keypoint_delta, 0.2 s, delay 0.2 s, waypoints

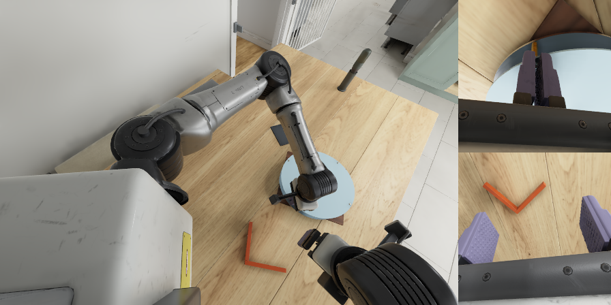R 199 413 -12, 13 98 12, 70 0 -71, 94. L 235 624 160, 0 100 0, -3 0 100, 5. Base. Camera 687, 0 87 50, 100 0 0

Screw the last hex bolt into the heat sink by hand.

R499500500502500500501499499 L501501500508500493489500507 B500500499
